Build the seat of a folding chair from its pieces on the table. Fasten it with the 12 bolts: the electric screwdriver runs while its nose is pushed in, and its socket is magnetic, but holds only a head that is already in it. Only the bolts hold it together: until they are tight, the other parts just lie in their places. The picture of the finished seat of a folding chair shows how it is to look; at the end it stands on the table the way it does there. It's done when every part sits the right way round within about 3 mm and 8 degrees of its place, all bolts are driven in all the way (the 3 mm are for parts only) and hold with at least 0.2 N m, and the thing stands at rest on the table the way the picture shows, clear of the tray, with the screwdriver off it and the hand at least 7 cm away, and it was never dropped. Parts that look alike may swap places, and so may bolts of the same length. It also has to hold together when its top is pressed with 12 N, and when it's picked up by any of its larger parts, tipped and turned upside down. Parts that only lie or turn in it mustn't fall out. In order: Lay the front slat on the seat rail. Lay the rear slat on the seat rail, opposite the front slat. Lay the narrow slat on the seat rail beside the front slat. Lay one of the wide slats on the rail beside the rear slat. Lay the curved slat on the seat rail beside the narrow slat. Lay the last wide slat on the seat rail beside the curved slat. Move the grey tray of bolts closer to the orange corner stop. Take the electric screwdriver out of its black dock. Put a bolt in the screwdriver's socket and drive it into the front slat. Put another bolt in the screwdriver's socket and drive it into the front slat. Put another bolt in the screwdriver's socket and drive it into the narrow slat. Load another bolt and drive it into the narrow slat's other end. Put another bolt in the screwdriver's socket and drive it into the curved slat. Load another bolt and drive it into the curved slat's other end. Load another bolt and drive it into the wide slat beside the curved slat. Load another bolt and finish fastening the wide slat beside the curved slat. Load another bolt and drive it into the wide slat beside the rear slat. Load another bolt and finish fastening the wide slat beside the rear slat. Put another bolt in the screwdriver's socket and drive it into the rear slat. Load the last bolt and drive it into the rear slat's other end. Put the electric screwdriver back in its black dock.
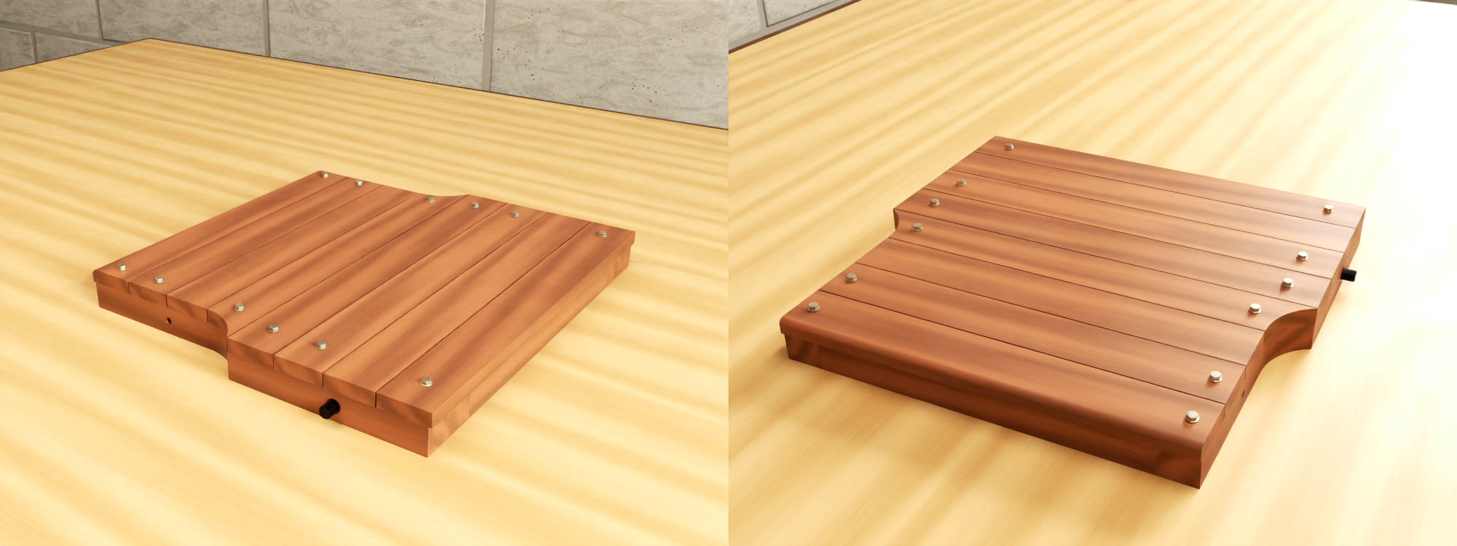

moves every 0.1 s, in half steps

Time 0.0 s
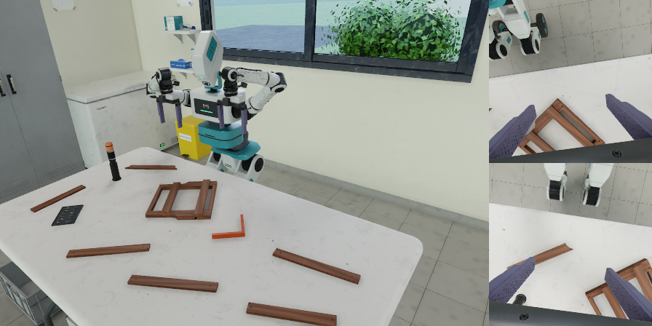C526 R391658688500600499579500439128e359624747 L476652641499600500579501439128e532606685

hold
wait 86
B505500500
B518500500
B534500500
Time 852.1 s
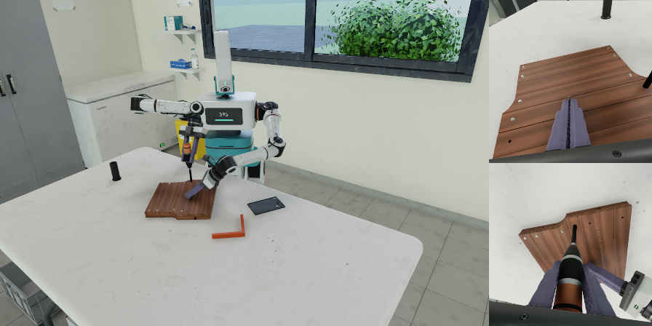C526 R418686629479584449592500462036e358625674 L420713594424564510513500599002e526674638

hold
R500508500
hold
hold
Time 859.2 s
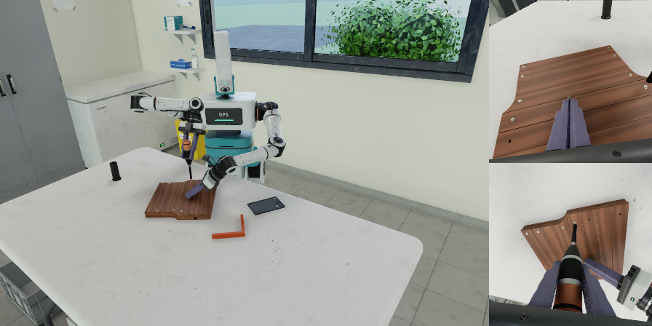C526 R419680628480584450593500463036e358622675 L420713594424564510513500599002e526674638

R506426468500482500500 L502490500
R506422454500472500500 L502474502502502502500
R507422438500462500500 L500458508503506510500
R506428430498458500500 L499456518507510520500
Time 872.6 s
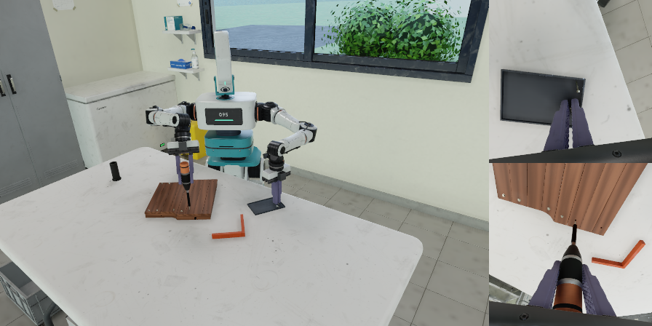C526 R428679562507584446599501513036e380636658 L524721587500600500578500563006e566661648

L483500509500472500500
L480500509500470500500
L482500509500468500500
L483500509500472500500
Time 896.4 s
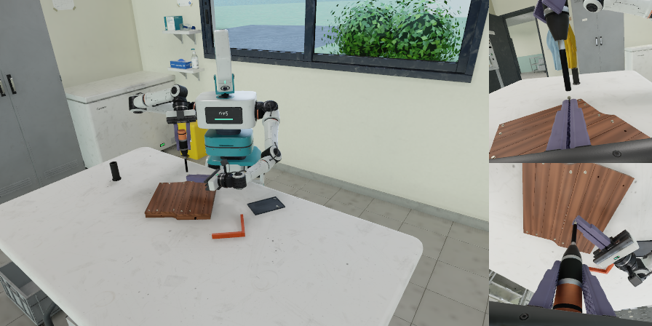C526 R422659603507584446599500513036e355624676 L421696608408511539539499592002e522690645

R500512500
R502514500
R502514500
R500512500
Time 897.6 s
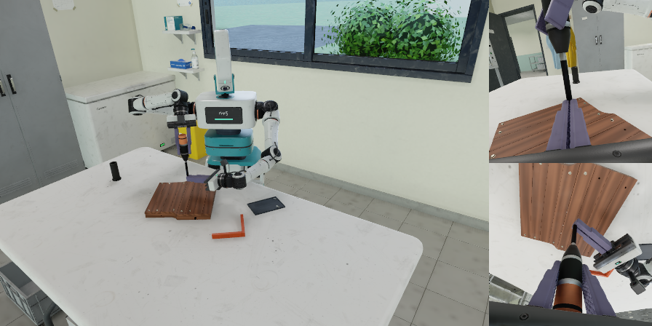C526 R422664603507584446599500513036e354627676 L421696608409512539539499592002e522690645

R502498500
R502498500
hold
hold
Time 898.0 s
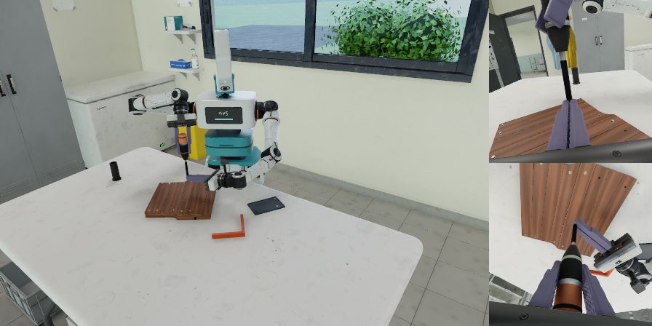C526 R422663603507584446599500513036e355626676 L421696608408511539539499592001e522690645

L500498500
hold
hold
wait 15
L500498500500500502514
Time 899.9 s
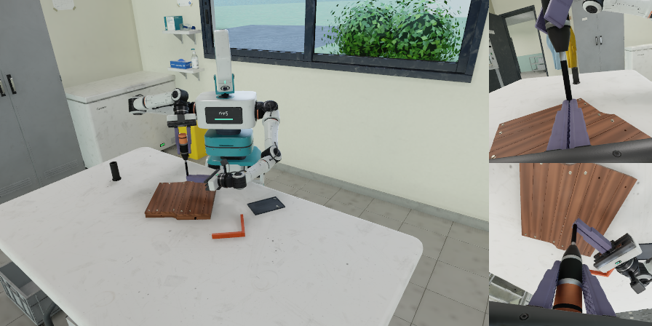C526 R422663603507584446599500513036e355626676 L421696608409511539539499592001e522690645

L500498500500500502513
hold
hold
hold
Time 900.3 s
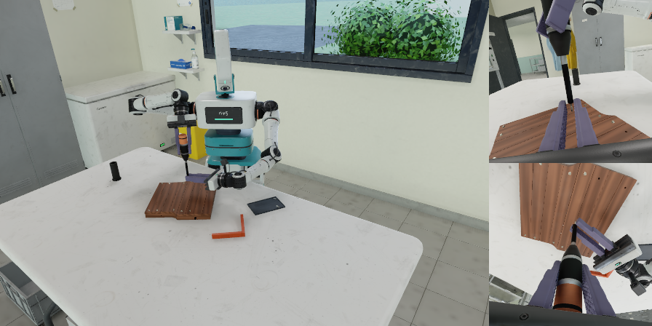C526 R422664603507584446599500513036e355626676 L421695608408511539539500592014e521690645

hold
hold
L508502498
L518500495
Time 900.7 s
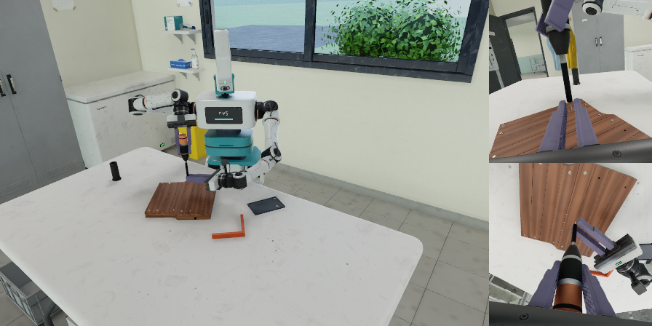C526 R422664603507584446599500513036e355626676 L422696607408511539539500592014e522690645

L537498486498500498500
R500498502 L555498479496500494496
R501500510500506500500 L575502474489500487500
R503504520500512500500e504488502 L588506473481502479500
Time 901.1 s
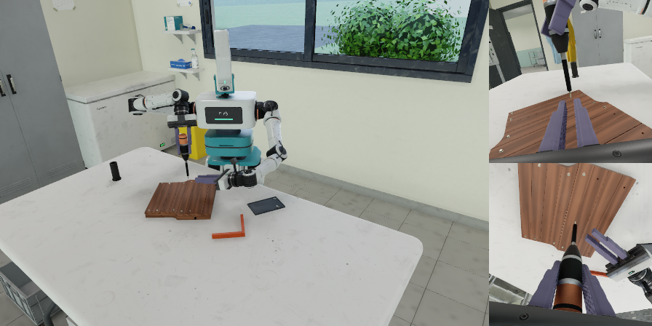C526 R422664604506584446599500510036e355626676 L435696603409519538539503592014e529687644

R508510534500520500500 L598512473476504471506
R511516551502530500500 L604520471470506464500
R514522569502538500500 L606520469468508460500
R516526579502544500500 L606518467468510460500
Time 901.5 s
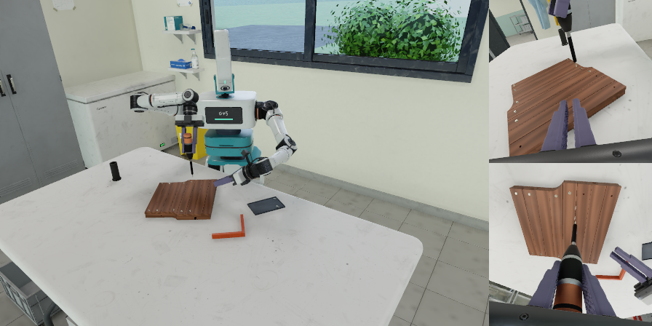C526 R425668617493584446599500486036e358622675 L458700596420550534545512589010e540678641

R514534571500542500500 L608516468468510460500
R511536555500534502500 L612518466468510458500
R508534538500524500500 L614516468470512458500
R505528524500516500500e519496489 L614514470470514458500
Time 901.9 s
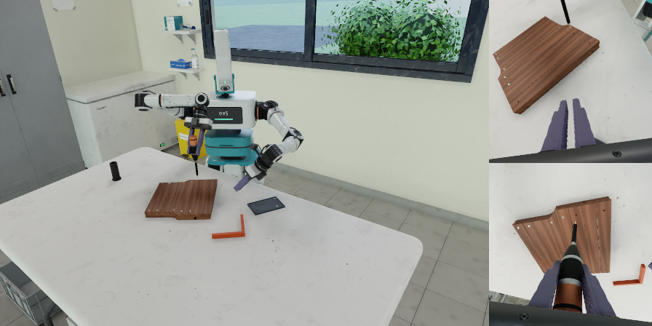C526 R427676627480583449593500464036e365620671 L482703589443578524556517581010e548667640

R501522512 L612514470472514456500
R502512504 L612514468474516457500
R500506500 L616514466474516457500
L618516466476516457500
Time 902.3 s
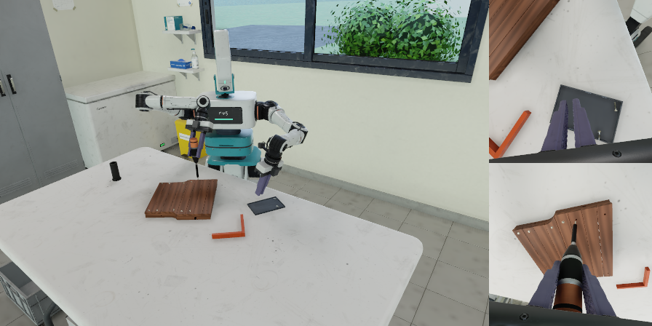C526 R427679628479584449593500462036e367620670 L507707582473596511570511571010e553659641

R502498500 L610512470478514459500
L594508471482514463500
L567506477487510473500
L545504484491506482500
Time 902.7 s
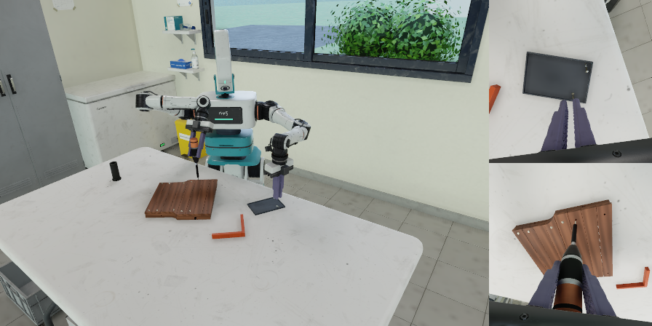C526 R427679628479584449593500462036e367620669 L525709576497600501577502563010e557656643

L522502493
L506500498
hold
hold
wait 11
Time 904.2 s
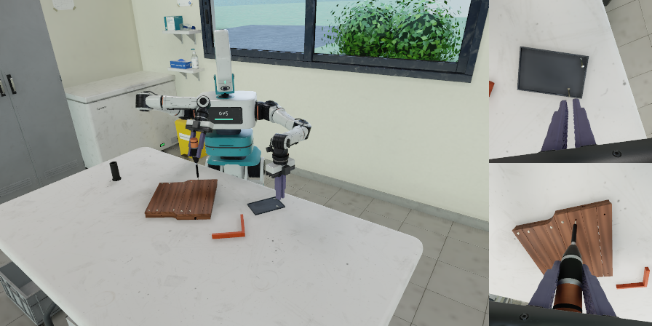C526 R427679628479584449593500462036e367620669 L527709576499600500578501563010e558655643

hold
hold
L498506504
L494514508500502498503
L491528512500504498500
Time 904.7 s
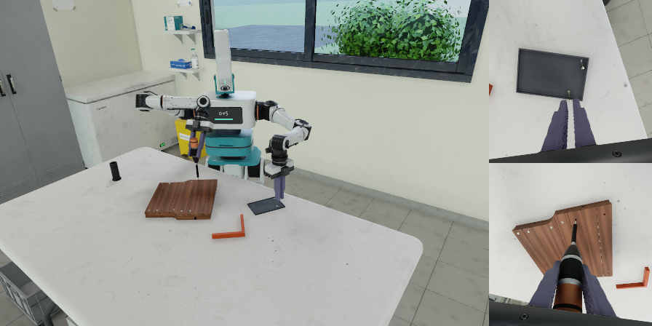C526 R427679628479584449593500462036e367620669 L526711577500600500579500562010e558656643

L487540517500504500500
L489542517500504500500
L491536512
L494524506500502500500
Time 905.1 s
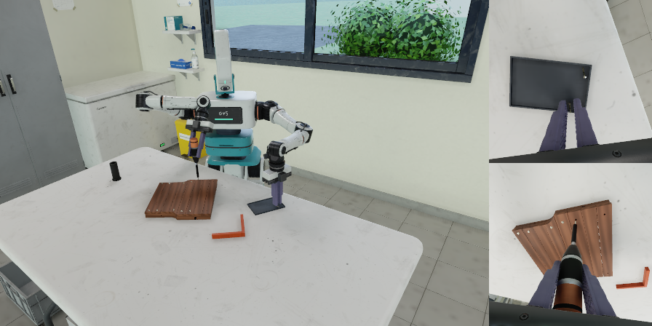C526 R427679628479584449593500462036e367620669 L524719580500600500580500560013e560660644

L496516502
L500510500
L500508500
hold
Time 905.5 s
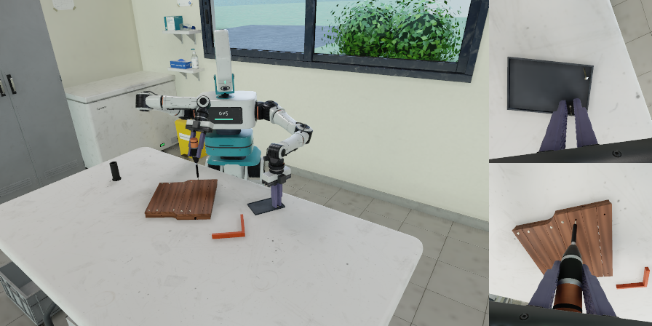C526 R427679628479584449593500462036e367620669 L523722580500600500580500560013e560662645

L500502500
L500500500500500500495
hold
L500500500500500500495
hold
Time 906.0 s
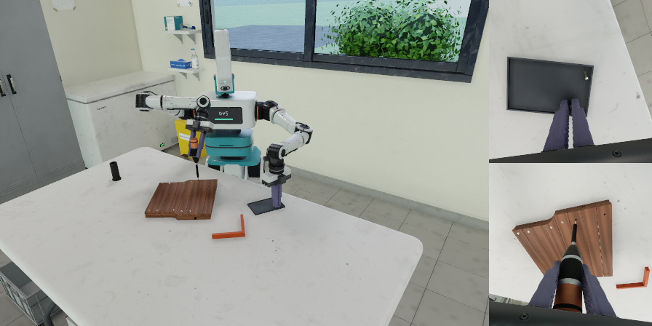C526 R427679628479584449593500462036e367620669 L523722580500600500580500560007e560662645

L500500500500500500497
hold
L500500502
L498498504500500500507
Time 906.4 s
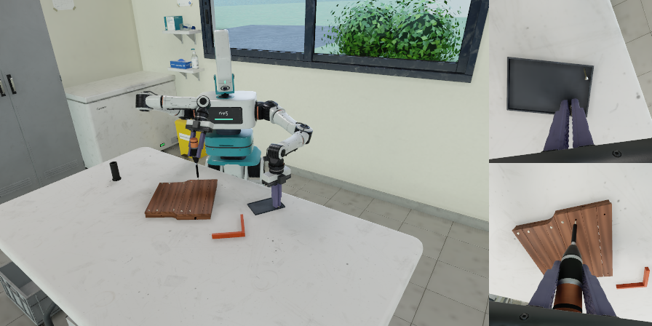C526 R427679628479584449593500462036e367620669 L523722580500600500580500560006e560662645

L494498506
L491498512
L489500515
L489500517
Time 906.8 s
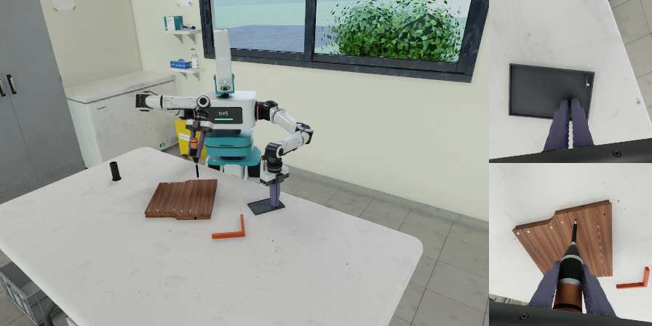C526 R427679628479584449593500462036e367620669 L521722582500600499580500560007e561662645

L489500515
L491500512
L496500508500500500515
L498500504500500500507
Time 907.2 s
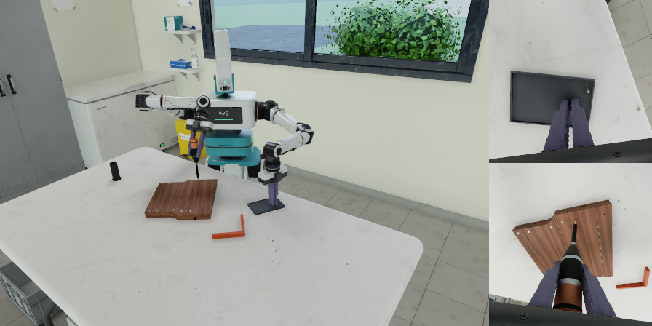C526 R427679628479584449593500462036e367620669 L520722585500600499580500560007e562662646

hold
hold
hold
hold
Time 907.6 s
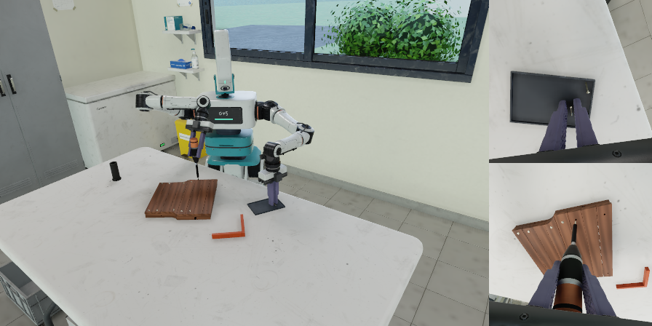C526 R427679628479584449593500462036e367620669 L520722585500600500580500560014e562663646

L500496500
L500490498
L502480494500500500496
L507462486
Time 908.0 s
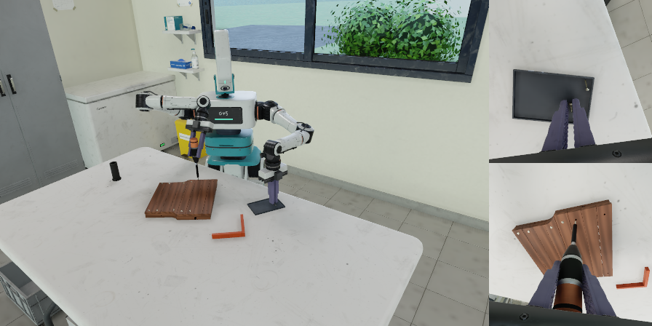C526 R427679628479584449593500462036e367620669 L520718584500600500580500560009e562661645

L513450481
L517452479500500502500
L515464481
L509480488
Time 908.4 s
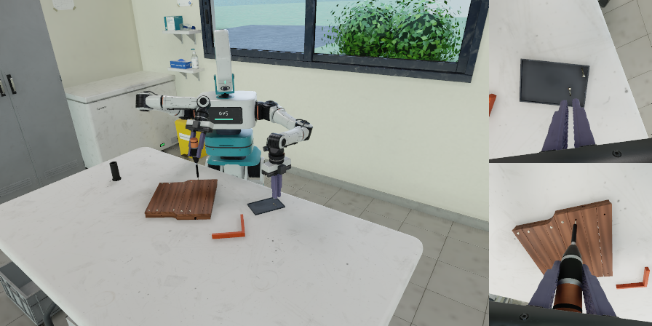C526 R427679628479584449593500462036e367620669 L523709579499600500580501560009e560657644

hold
hold
hold
hold
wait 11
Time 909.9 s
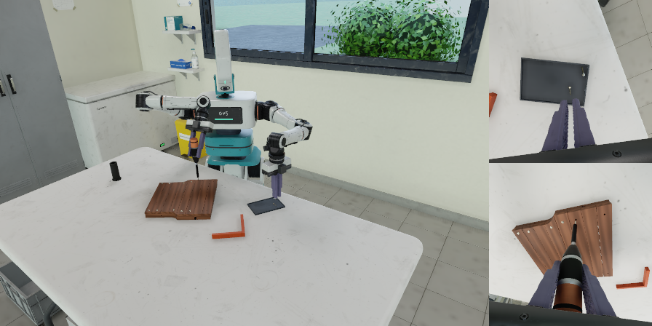C526 R427679628479584449593500462036e367620669 L523709579499600500580501560009e559656644

hold
hold
hold
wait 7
R500500502 L498514502500502500500
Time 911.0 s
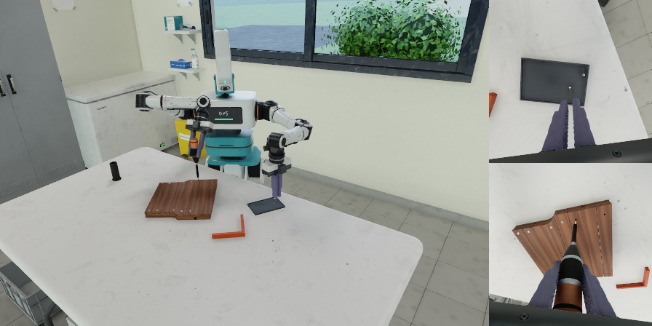C526 R427679628479584449593500462036e367620669 L523709579499600500580501560009e559656644

R502504502 L498534504500506500500
R502508502 L498546506500506498500
R502510502 L496546508500506498500
R500508500 L498536506
